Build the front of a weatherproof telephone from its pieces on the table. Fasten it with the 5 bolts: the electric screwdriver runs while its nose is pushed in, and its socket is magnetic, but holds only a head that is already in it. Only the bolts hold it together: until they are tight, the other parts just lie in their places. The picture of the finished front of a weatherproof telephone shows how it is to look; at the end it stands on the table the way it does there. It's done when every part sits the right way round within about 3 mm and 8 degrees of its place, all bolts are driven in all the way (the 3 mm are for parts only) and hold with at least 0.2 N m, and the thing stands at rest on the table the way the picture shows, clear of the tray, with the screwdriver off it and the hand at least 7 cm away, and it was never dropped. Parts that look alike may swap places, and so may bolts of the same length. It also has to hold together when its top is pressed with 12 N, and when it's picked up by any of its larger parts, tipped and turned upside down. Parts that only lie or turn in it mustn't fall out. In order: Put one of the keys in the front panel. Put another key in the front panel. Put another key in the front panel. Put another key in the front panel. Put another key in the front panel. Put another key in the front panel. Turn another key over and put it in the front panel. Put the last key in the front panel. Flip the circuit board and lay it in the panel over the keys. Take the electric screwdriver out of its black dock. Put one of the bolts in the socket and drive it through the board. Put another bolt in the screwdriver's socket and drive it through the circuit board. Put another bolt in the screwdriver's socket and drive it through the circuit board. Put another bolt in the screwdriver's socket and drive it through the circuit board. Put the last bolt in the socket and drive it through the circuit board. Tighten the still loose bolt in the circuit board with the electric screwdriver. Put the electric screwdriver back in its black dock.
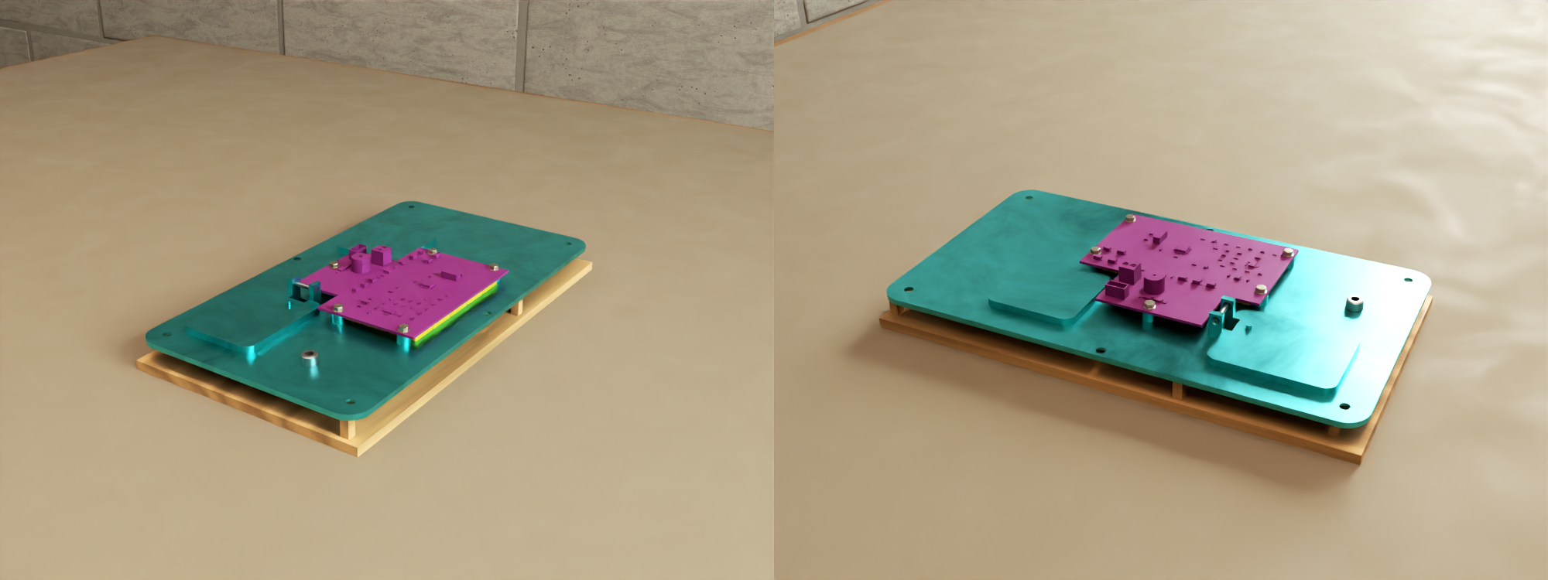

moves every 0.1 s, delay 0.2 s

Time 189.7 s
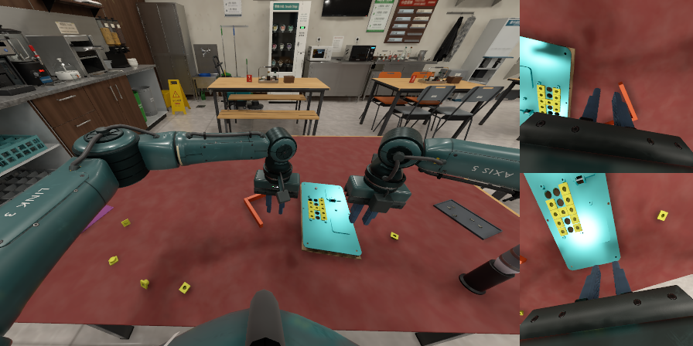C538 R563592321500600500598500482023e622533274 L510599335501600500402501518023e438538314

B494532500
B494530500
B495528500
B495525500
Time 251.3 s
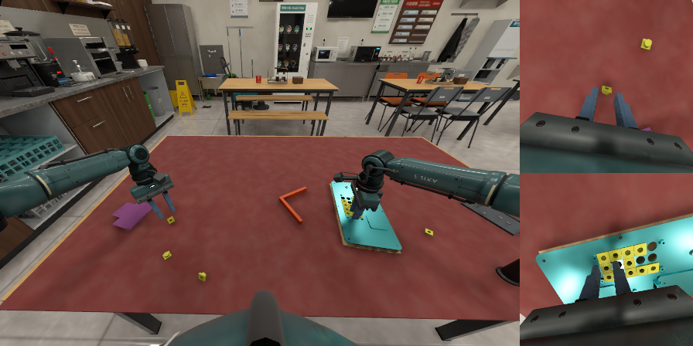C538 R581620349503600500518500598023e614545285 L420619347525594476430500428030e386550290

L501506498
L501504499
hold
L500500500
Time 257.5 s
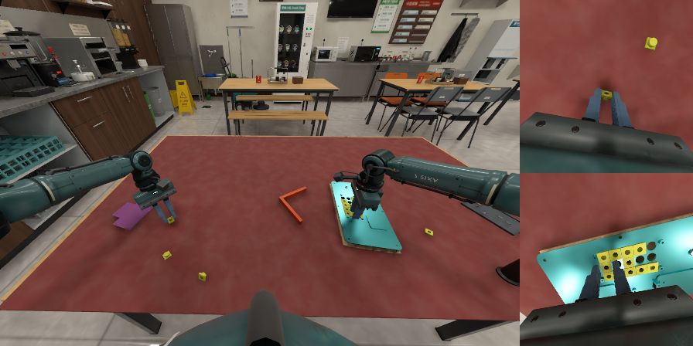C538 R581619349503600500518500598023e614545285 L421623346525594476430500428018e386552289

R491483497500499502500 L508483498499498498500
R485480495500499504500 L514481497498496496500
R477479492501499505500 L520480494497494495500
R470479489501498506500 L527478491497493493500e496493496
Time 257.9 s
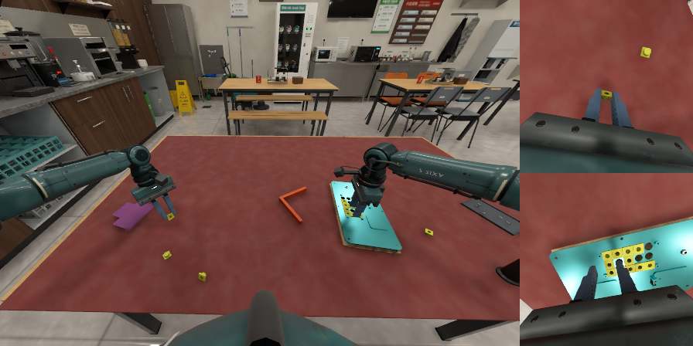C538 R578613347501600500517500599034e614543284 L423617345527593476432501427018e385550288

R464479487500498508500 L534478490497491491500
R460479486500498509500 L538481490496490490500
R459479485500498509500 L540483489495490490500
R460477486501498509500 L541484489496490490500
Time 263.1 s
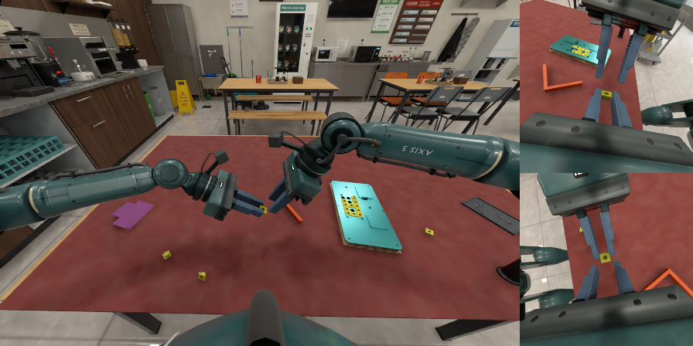C538 R506579322450587501503500600029e604536294 L500582323587549498497500400018e386551289

R494507500
R496505500
R498503500
hold
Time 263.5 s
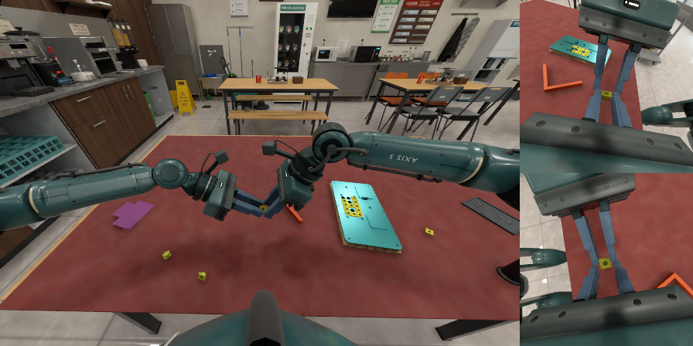C538 R502583322450586501503500600029e601539296 L500582323587549498497500400018e386551289

hold
R500500500500500500493
hold
R500500500500500500493
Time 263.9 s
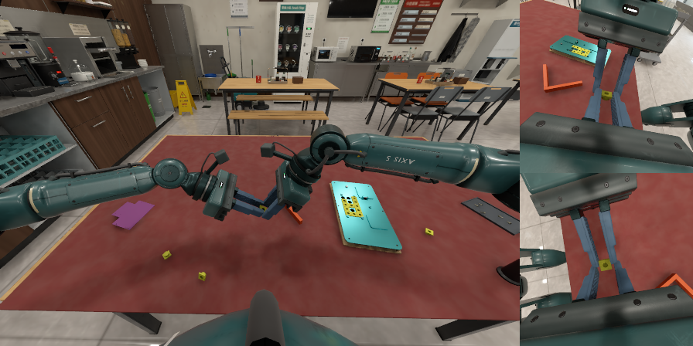C538 R502584322450586501503500600024e601539296 L500582323587549498497500400018e386551289

R500500500500500500493
R500500500500500500493
hold
R500500500500500500493
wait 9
L500500500500500500514
L500500500500500500512
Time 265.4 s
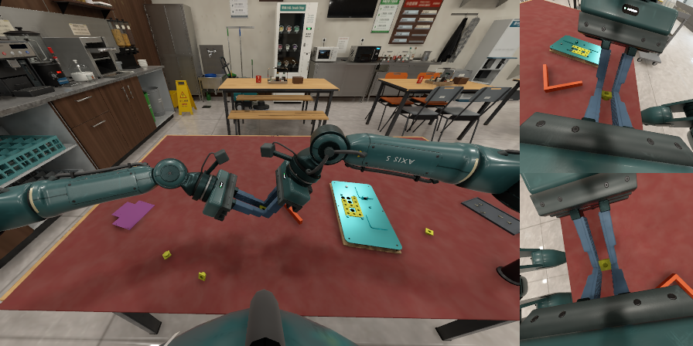C538 R502584322450586501503500600019e601539296 L500582323587549498497500400018e386551289

hold
hold
hold
hold
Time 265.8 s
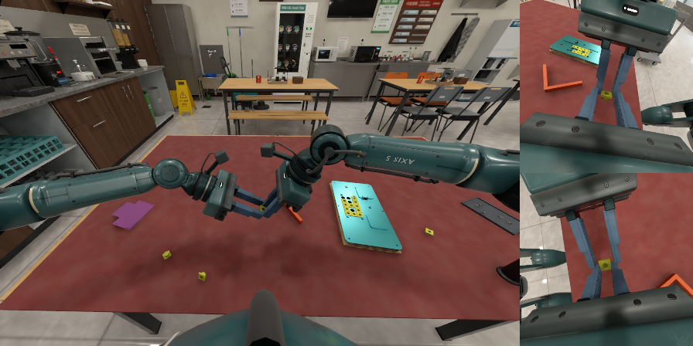C538 R502584322450586501503500600019e601539296 L500582323587549498497500400030e386551289

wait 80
L499499500
R501498500 L498499500
R503495500 L497498500500500500510
R506491500 L494497499500501500500
R510489501 L491497499501503501500
R515490503499500498500 L488498497502506501500
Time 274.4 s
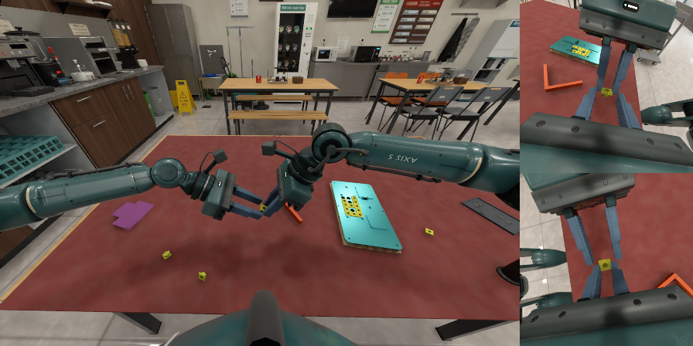C538 R503582322450586501503500600019e602538296 L499582323587549497497500400040e385551288

R520494506499501496500 L487501495504511502500
R526500509499501495500 L485505493506516504500
R531507511499501493500 L485509491507519505500e503499503
R536513514499502491500 L486512489508523506500
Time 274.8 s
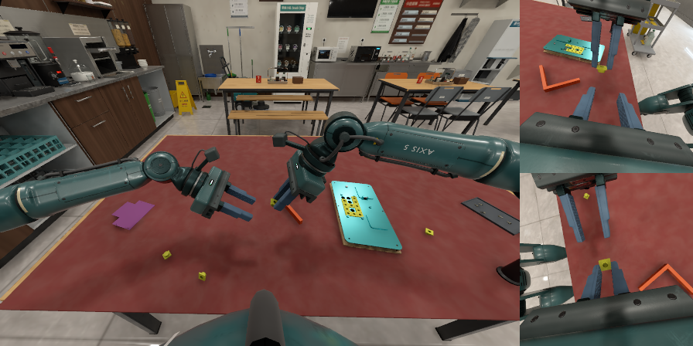C538 R511579324453588501504501600019e605536294 L494582321585552489484504401040e384552286

R538517516500502490500 L485515488510525507500
R539519516499502490500 L485516488510526507500
R539519516499502490500 L484515488509526507500
R540519516499502489500e505498495 L484515488509526507500e509496510
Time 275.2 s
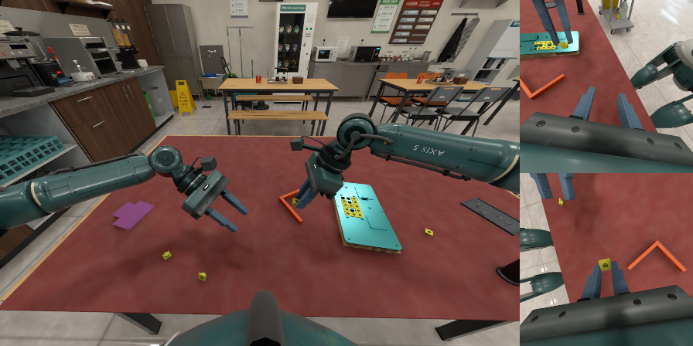C538 R529586331467594500507502600019e610537289 L486589315569564466446515417040e387553290

R540518515500502489500 L483516489510526507500
R539516515500502490500 L483516490510526507500
R539517515499502490500 L484515490510526507500
R539518516499502490500 L483515491510526506500
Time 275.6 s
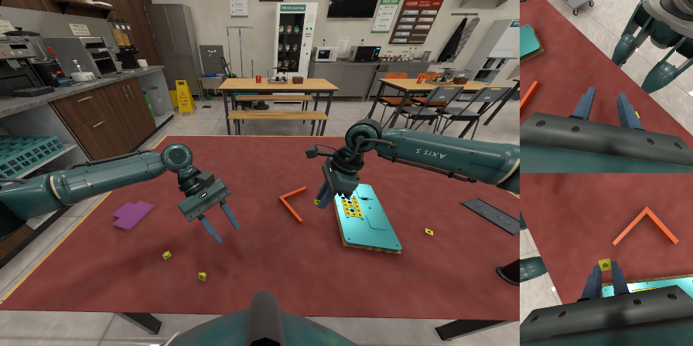C538 R544593337480598500510502599019e611537287 L480595311549574454419518444040e390552293

R540518516499502490500 L482515491509526506500e508495507
R540519516499502489500 L482515492509526507500
R538518517500501489500 L483515493510525507500
R537518516500501490500 L483515493510525507500
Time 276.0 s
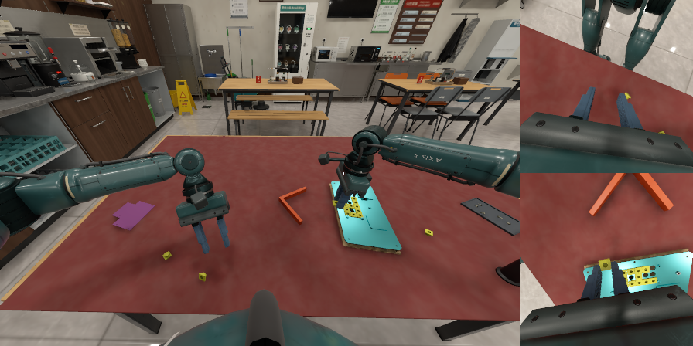C538 R565603345498600498514502599019e612539287 L471603306518586453402514488040e394551297

R534517513500502491500 L484514494509524506500
R528517510499502493500 L487514495507520505500
R520516509500501495500 L489515496506515504500
R514514506500500496500 L492514497504511503500
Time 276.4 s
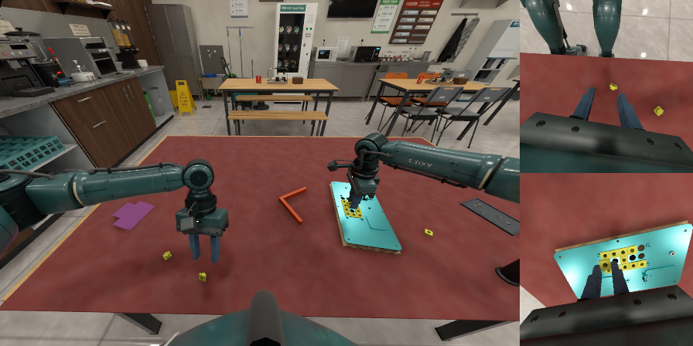C538 R580611351511599497517501599019e610541289 L464609303495593463403505525040e396551298

R509512503 L496511498502507502500e502500502
R504508502500500499500 L499509499501503501500
R501505501 L500506500
R499501501
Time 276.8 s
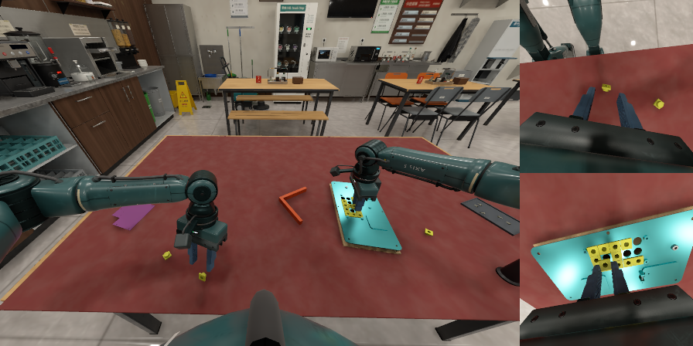C538 R584616353515599496517501599019e609543290 L462614302487594468407500537040e397551299

L500501500
hold
R500500500
hold
hold
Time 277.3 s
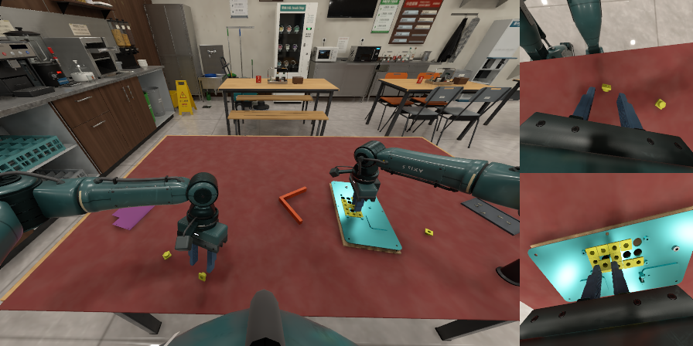C538 R584616353515599497517501599019e609544290 L462615303488594468407500536040e397551299

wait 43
R500501501
R500503501501500500500
R499504500
R500504500e499498501
R500504501
R500504501
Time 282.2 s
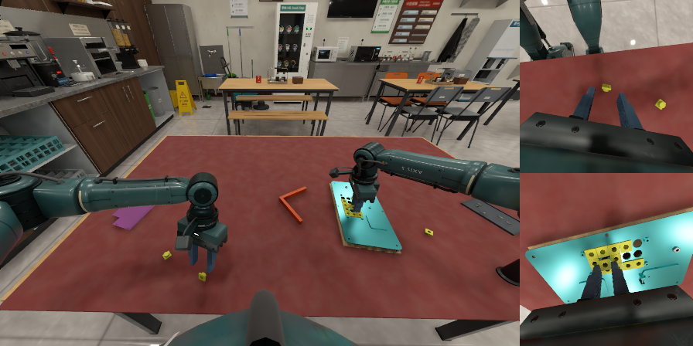C538 R584618353515599497517500599019e609544290 L462615303488594468407500536040e397551299

R499504500
R499503500501500501500
R499503500501500504500
R499504500501500506500
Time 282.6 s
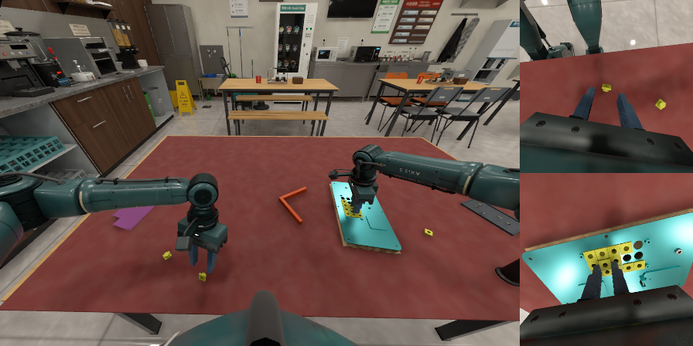C538 R584619354515599498517500599019e608544290 L462616303488594468407500536040e397552299

R500505500501500507500
R500505500501500508500
R499503501501500507500
R499503501501500505500
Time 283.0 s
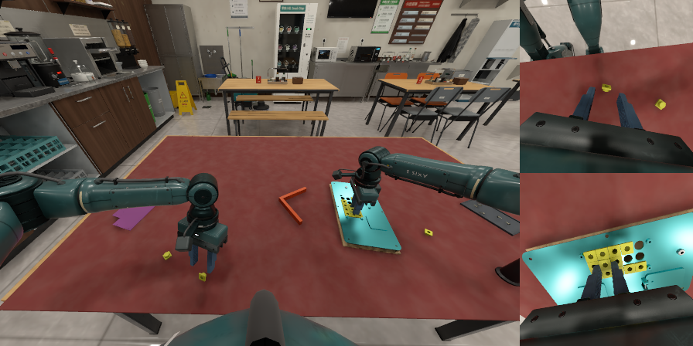C538 R584620353506600499517500599019e610545288 L462616303488594468407500536040e397552299

hold
hold
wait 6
R499503500501500501515
R499503500501500501504
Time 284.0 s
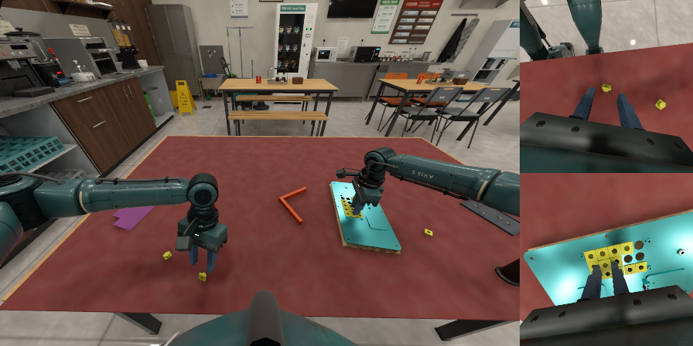C538 R584620354501600500517500599019e612546287 L462615303488594468407500536040e397552299

hold
R500503499499500500500
hold
R500502500
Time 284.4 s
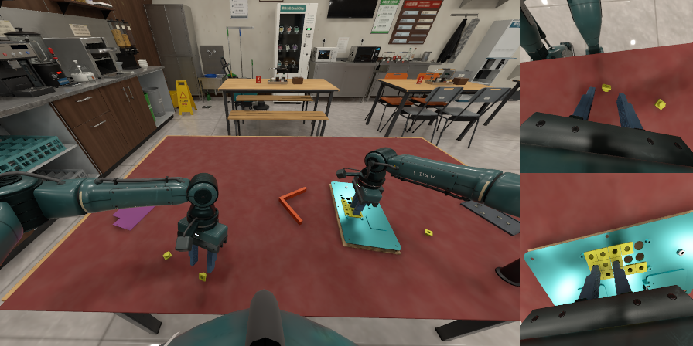C538 R584620354500600501517499599023e612546286 L462615303488594468407500536040e397552299

R500501500
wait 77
L500500500500500500495
L500502500
L499505499500500500495
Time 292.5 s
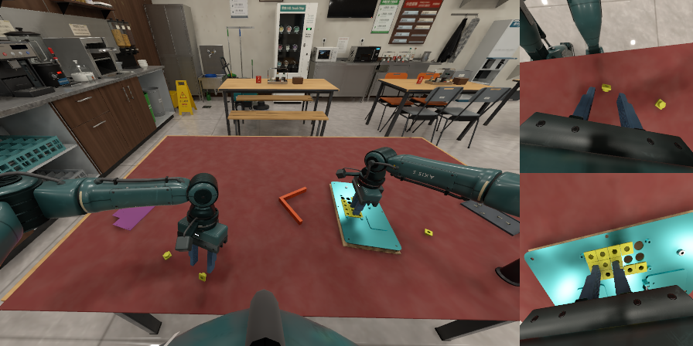C538 R584620353500600500517500599023e612546286 L462615303488594468407500536040e397552299

L498509498500500500495
L498512497
L498513496501500500500
L498513495
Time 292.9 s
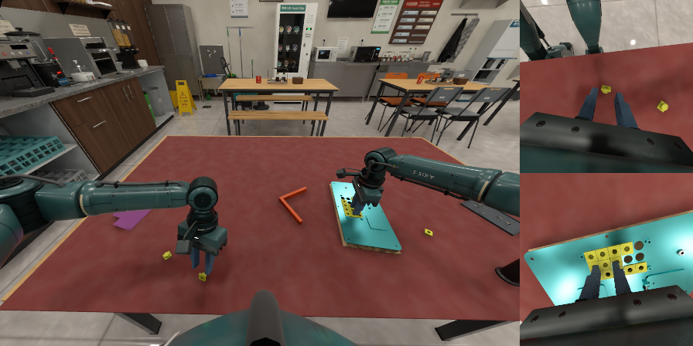C538 R584620353500600500517500599023e612546286 L461618302488594468407500536030e397553298

L499510496
L500506498
L500503499
L500502500
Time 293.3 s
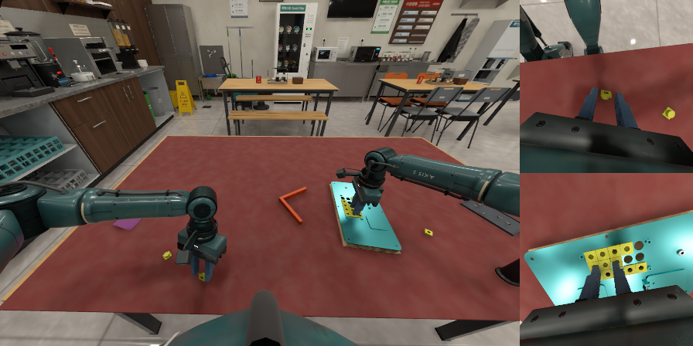C538 R584620353500600500517500599023e612546286 L460623300488594469407500536030e396555297

hold
hold
L501500500500500500495
hold
hold
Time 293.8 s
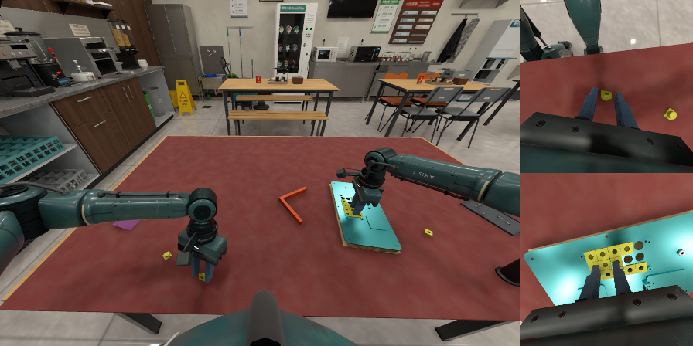C538 R584620353500600500517500599023e612546286 L460624300488594469407500536030e396556297

L500500500500500500495
hold
L500500500500500500495
hold
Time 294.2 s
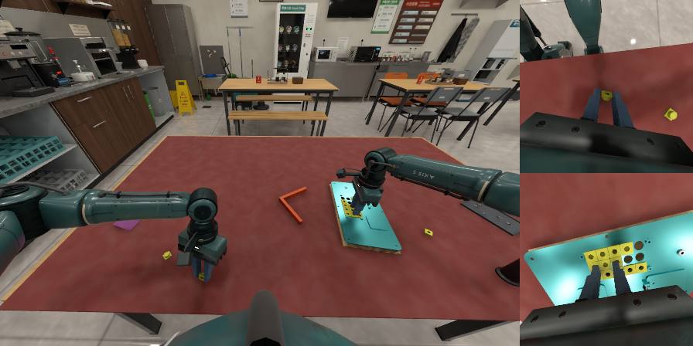C538 R584620353500600500517500599023e612546286 L461624300488594469407500536020e396556297

hold
hold
L500500501500500500495
hold
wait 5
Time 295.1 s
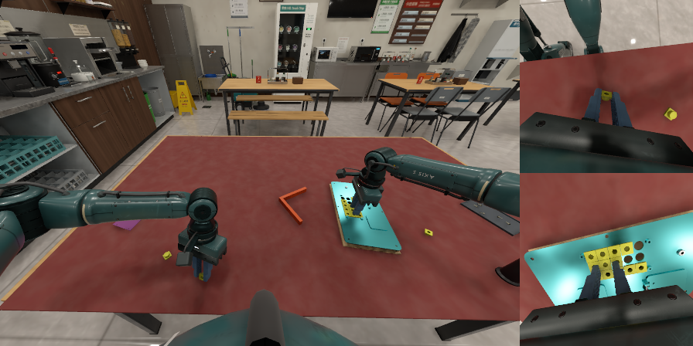C538 R584620353500600500517500599023e612546286 L461624300488594469407500536018e396556297

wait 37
R500499500 L500498500
R501497500500500500512 L500496500
R500494500 L500493500
R499490499 L501490500499499500500
R495485497500501501500 L504486502497496500500
R490481493500502503500 L510482503496493500500
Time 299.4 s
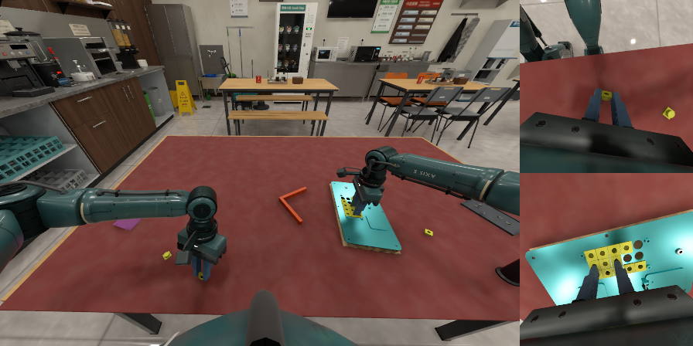C538 R584619353500600500517500599033e612545286 L461622300488594469407500536018e396555297

R485479489499503505500 L516479504494489500500
R479477486498504506500 L522478505491485500500
R474476484498505507500 L526478508489481499500
R470475481499506508500 L530479509488478498500e515498510
